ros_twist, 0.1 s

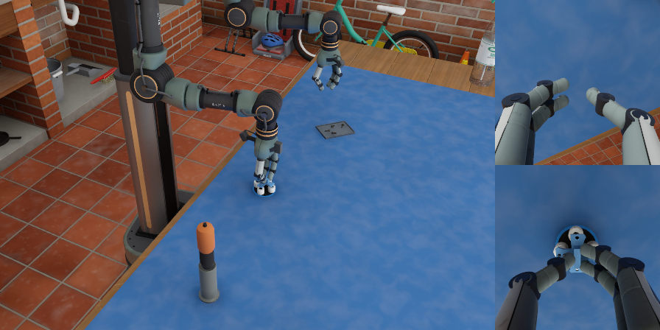R 382 -278 49, 0 1 -100, 24 97 1, 5, tips 0 -11 145, 12 11 147, -12 10 147. L 487 259 79, 3 2 -100, -76 -65 -3, 21, tips 0 19 146, 12 -18 147, -12 -18 147. Base. Camera 594 -1334 924, -19 77 -61, 97 25 1

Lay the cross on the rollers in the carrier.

right_twist: {linear: {x: -0.001, y: -0.004, z: -0.011}, angular: {x: 0.09, y: 0.04, z: 0.16}}
right_gripper: {position: 0.000}
right_thumb: {thumb_x: 0.000, thumb_y: 0.000, thumb_z: 0.000}
right_index: {index_x: 0.000, index_y: 0.000, index_z: 0.000}
right_middle: {middle_x: 0.000, middle_y: 0.000, middle_z: 0.000}
left_twist: {linear: {x: 0.000, y: 0.000, z: 0.000}, angular: {x: 0.00, y: 0.00, z: 0.00}}
left_gripper: {position: 0.021}
left_thumb: {thumb_x: 0.000, thumb_y: 0.000, thumb_z: 0.000}
left_index: {index_x: 0.000, index_y: 0.000, index_z: 0.000}
left_middle: {middle_x: 0.000, middle_y: 0.000, middle_z: 0.000}
cmd_vel: {linear: {x: 0.000, y: 0.000}, angular: {z: 0.00}}
